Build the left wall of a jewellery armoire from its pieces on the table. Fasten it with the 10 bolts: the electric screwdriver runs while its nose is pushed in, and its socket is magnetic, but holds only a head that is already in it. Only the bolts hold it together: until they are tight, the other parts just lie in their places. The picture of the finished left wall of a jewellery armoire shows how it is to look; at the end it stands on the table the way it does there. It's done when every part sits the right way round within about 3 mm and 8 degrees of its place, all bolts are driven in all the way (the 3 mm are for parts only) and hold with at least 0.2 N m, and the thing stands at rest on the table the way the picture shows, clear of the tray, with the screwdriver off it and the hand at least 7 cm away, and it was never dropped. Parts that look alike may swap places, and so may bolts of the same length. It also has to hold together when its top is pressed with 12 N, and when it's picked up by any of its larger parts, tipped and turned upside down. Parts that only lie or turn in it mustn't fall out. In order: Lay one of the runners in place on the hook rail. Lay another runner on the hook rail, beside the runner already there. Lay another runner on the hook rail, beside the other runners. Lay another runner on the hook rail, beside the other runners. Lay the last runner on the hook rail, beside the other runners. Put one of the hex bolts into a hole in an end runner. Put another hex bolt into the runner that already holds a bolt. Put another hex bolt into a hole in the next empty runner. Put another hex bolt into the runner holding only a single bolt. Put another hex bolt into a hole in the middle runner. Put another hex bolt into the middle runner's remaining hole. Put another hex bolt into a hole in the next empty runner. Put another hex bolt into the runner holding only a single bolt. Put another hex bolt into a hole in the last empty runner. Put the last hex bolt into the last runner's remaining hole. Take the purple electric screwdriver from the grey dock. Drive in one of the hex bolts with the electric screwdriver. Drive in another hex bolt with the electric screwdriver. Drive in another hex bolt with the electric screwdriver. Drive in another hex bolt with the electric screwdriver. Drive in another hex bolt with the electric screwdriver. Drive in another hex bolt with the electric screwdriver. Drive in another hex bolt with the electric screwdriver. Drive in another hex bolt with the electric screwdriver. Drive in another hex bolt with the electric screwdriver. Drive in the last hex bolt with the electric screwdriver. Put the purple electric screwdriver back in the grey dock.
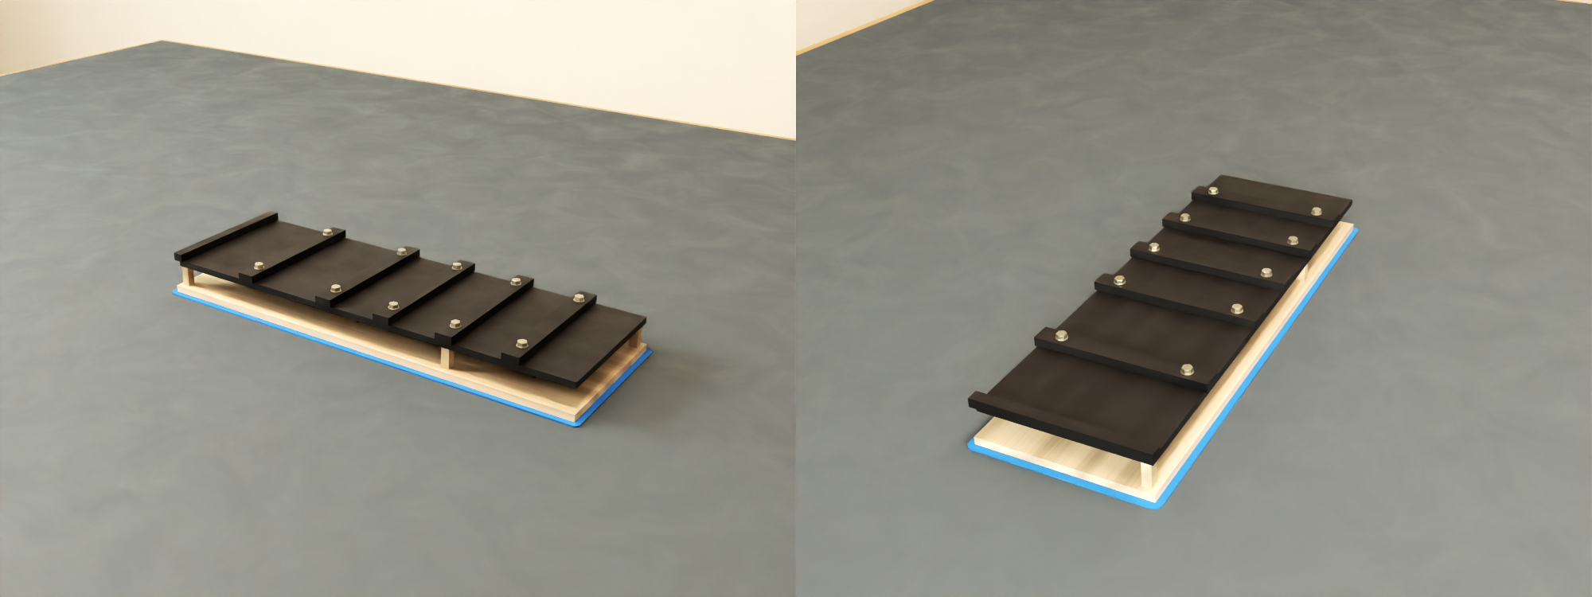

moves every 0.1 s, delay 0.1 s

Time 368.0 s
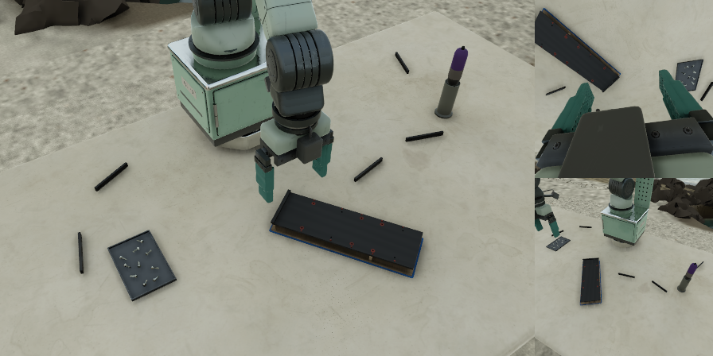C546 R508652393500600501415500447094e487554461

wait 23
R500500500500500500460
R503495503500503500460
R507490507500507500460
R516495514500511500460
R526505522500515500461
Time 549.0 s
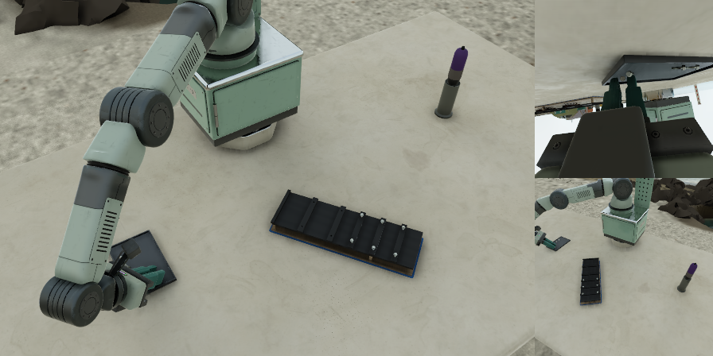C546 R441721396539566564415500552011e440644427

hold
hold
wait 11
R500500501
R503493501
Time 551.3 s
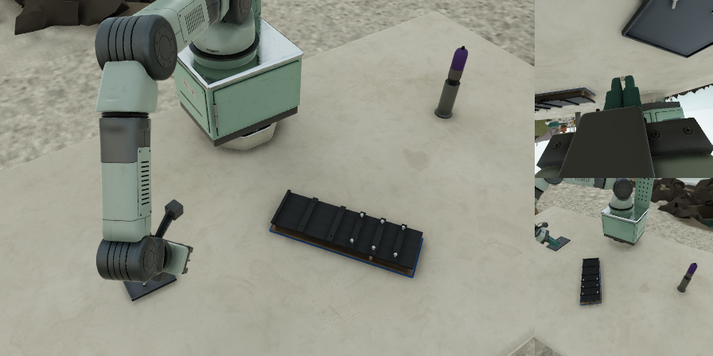C546 R457709402519578559405500530006e447609426

R531491513489484502500
R532492512489484502500
R529493511489485501500
R530494512489485500500
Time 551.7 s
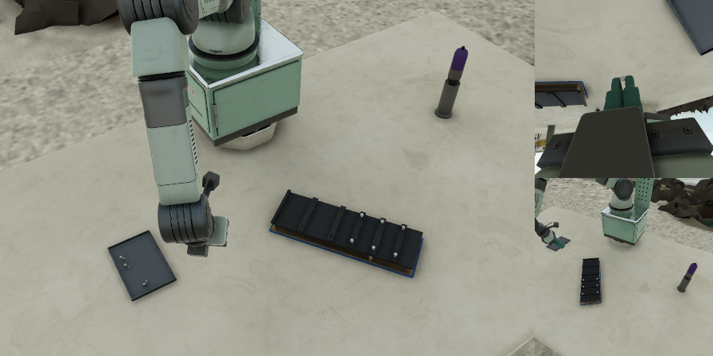C546 R469706407503588548400500508006e458592429

R530495514489485500500
R530496514489485499500
R531496513489485499500
R532496513489485498500
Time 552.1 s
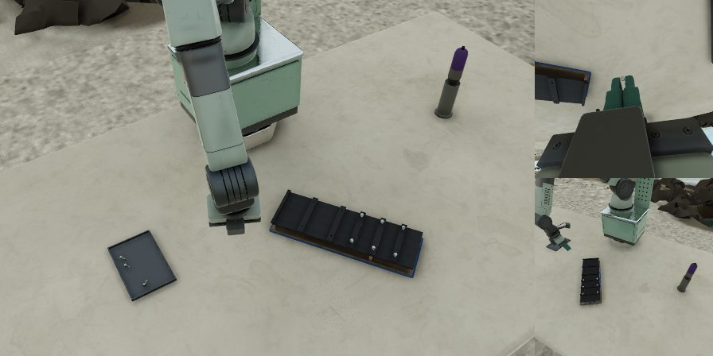C546 R482704413495594533401500485006e467581434

R530497513489485497500e519483512
R530497513489485496500
R531497512490485496500
R531498511490485496500
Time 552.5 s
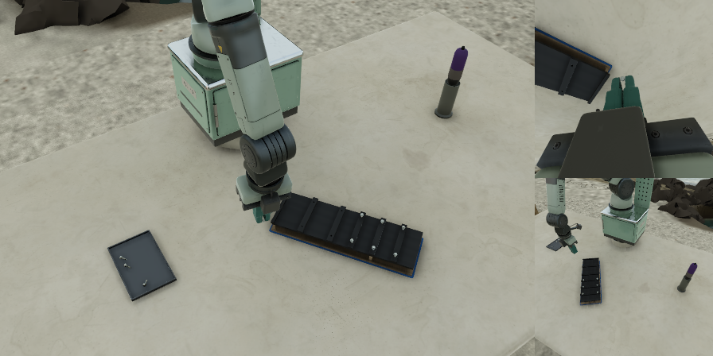C546 R495702418494599515407500463006e477573440

R531500511490485495500
R531500512490484494500
R530500512491485494500
R530500513491485493500
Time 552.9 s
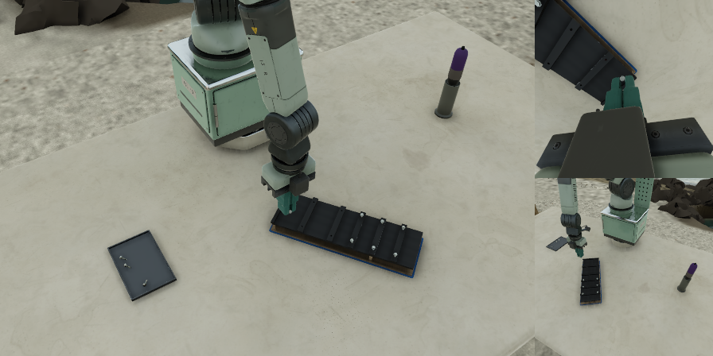C546 R508702423500600500418500443006e487568445

R530501513491485493500
R529501512491484492500
R527501510492485492500
R528502510493485491500
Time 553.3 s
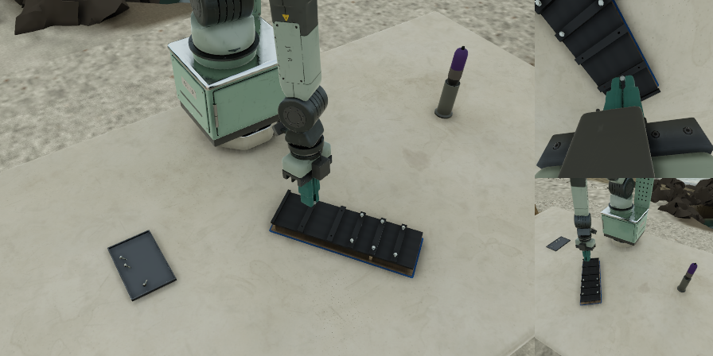C546 R521703428512599489432500426006e500566451

R528504510494485491500
R529507510494484491500
R527509509494485491500
R520511507495487491500
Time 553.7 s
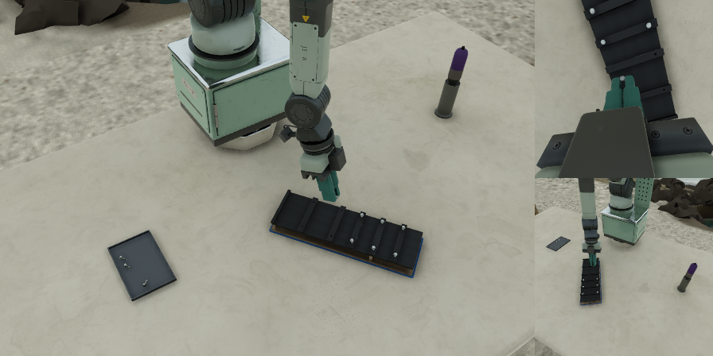C546 R533705433527595484450500413006e510568454

R511511504497490493500
R504508502
R501503500499499499500
hold
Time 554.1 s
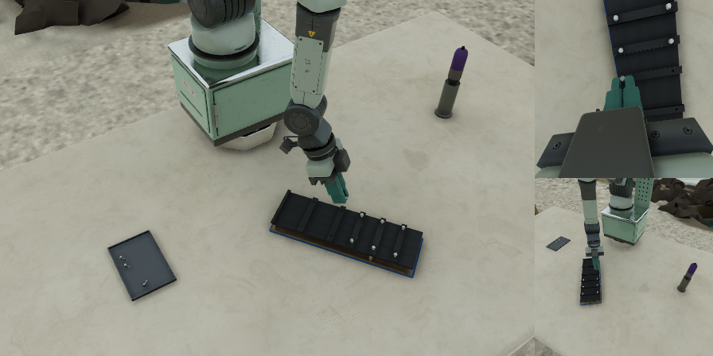C546 R537709434537592484461500408006e515574452

hold
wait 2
R499503500
R498507500
R497509500
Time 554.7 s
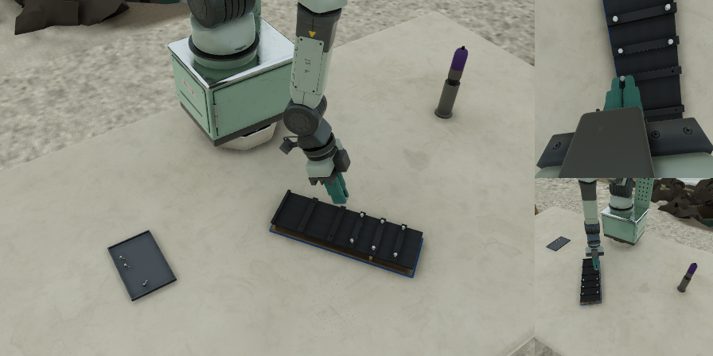C546 R537709434537592484461500408006e516574452

R497510500
R498508500e507509497
R499507501
R500506501
